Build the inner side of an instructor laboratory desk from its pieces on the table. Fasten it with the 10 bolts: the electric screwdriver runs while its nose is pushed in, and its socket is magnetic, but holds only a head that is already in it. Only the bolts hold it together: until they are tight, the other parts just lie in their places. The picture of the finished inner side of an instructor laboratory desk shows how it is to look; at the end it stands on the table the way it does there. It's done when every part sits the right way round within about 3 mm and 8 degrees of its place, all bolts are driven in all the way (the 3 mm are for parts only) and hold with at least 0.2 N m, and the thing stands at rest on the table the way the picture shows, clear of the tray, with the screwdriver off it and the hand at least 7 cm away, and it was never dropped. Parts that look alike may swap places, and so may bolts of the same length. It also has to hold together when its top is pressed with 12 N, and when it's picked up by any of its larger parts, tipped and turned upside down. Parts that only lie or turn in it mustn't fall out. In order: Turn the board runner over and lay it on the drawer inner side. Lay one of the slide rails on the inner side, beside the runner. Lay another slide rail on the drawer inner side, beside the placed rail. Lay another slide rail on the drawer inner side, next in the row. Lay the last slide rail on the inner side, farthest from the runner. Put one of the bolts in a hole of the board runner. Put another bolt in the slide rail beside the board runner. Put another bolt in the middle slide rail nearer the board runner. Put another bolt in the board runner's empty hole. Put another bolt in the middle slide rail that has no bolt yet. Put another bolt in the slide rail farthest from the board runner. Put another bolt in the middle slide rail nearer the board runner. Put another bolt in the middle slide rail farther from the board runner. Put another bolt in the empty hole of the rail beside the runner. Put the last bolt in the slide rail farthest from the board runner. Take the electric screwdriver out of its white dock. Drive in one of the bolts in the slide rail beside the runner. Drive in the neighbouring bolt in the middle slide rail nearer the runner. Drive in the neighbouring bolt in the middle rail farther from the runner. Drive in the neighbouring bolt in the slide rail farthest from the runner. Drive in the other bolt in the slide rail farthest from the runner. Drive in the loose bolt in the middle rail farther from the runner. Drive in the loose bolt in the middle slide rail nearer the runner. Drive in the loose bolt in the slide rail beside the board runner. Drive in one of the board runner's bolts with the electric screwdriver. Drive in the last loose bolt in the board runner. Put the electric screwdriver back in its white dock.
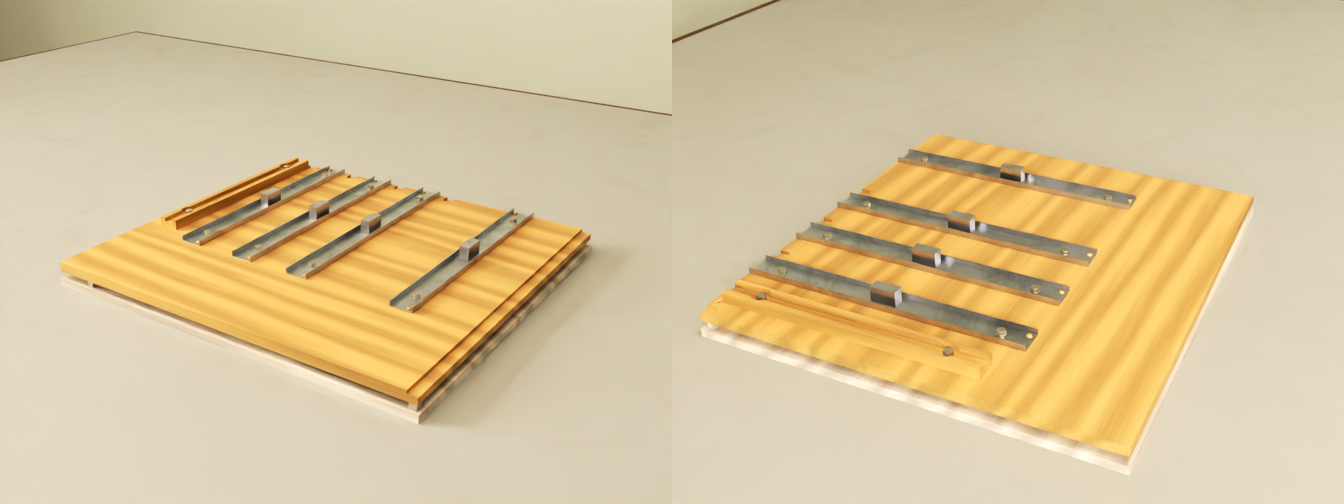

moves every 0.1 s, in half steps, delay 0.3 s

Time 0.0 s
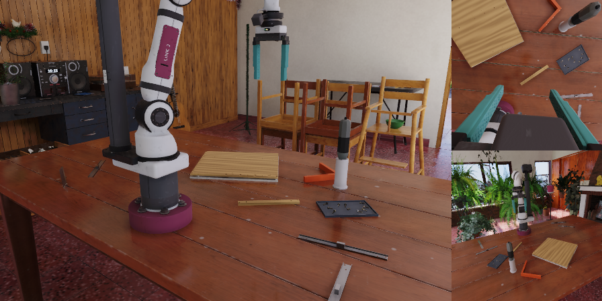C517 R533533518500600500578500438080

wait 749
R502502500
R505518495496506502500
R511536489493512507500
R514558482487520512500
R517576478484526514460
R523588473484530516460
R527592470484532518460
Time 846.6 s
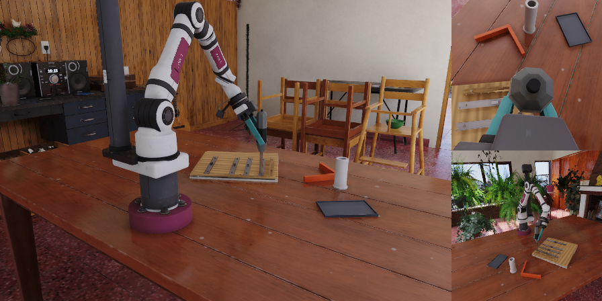C517 R532589550551584483469500405034

hold
hold
hold
hold
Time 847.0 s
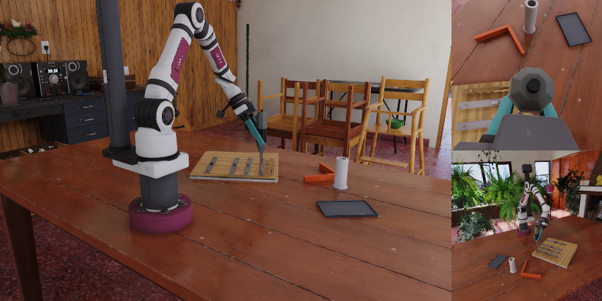C517 R532589550551584483469500405034

hold
hold
hold
hold
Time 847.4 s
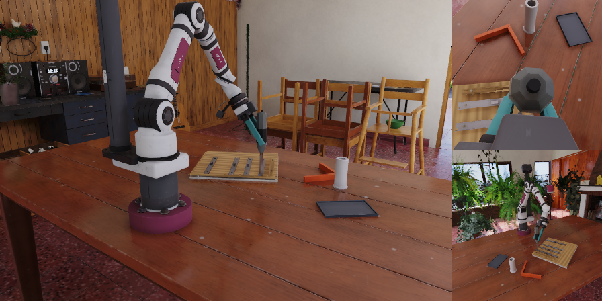C517 R532589550551584483469500405034

hold
R500500500
R500488502
R500482502
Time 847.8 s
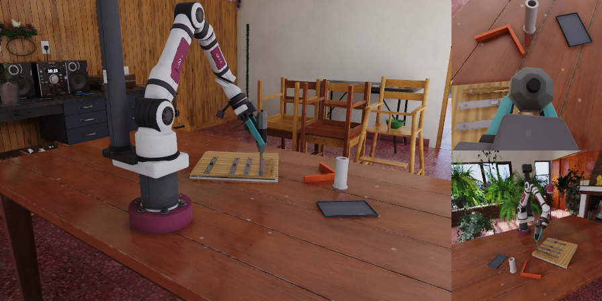C517 R532589550551584483469500405034

R500486502
R500492500
hold
hold
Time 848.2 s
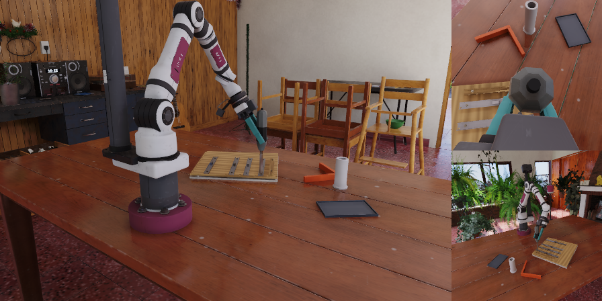C517 R532587550551584483469500405034

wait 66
R504492501
R508482503
R521478503
R537484503
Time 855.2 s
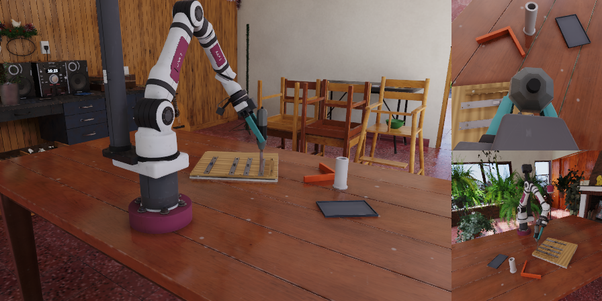C517 R532587550551584484469500405034

R543488505
R533490506
R521494503
R508496503
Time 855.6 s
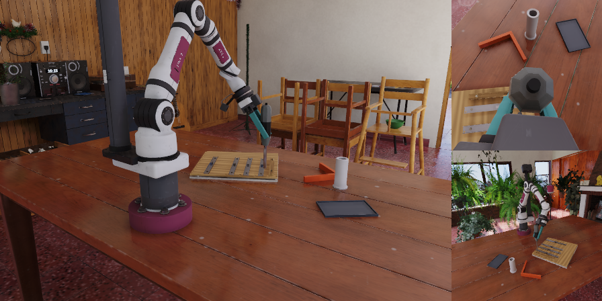C517 R537583550551585483469500405034

hold
hold
R500498500
hold
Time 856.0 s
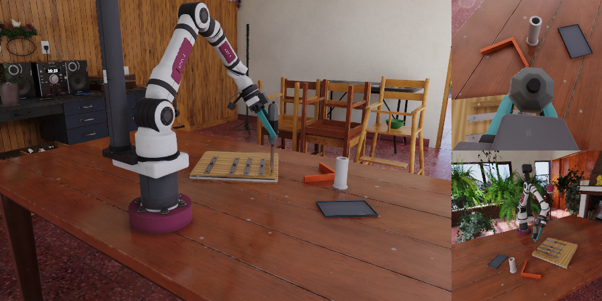C517 R542582551551585483469500405034

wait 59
R500500500
R500504500
R498510500
R498512500
R498510500
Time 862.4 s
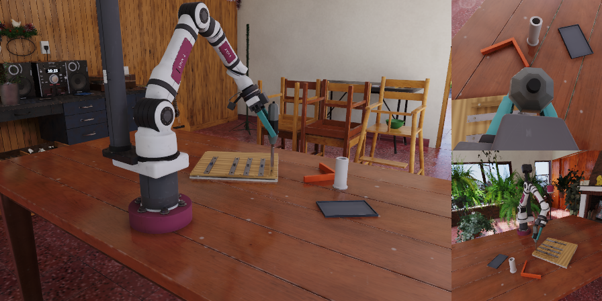C517 R542583551551584483469500405034

R500508500
R500506498
R500504498
R498506498
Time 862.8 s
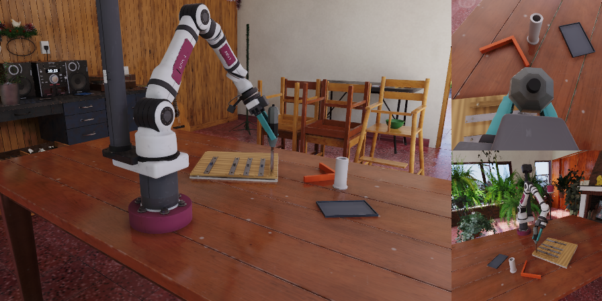C517 R542585551551584483469500405034

R498508500
R498508500
hold
R500506500
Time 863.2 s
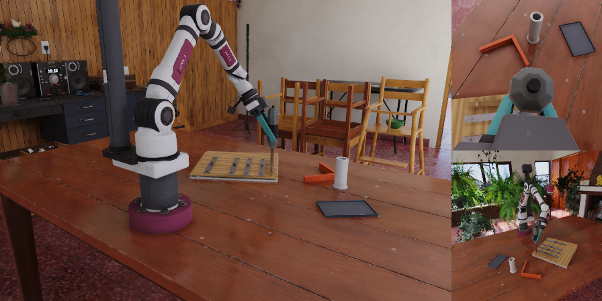C517 R542586551551584484469500405034

R500508500
hold
R500506500
hold
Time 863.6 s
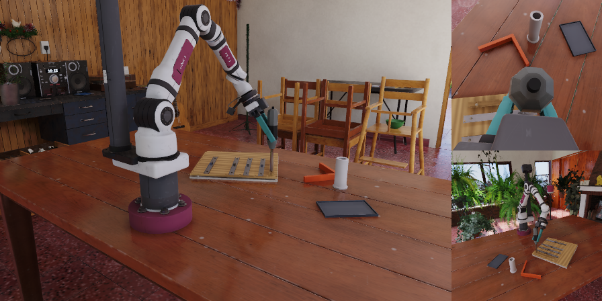C517 R542587551551584483469500405034

hold
R500506502
hold
R500506500
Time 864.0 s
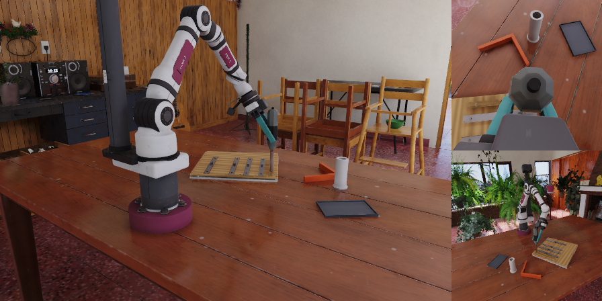C517 R542587551551584483469500405034

hold
R500506500
hold
R502506502
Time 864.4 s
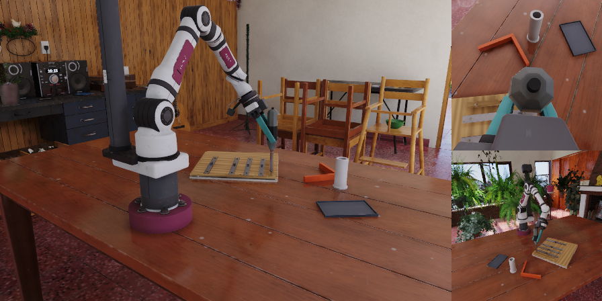C517 R542588551551584483469500405034

hold
R500506500
hold
hold
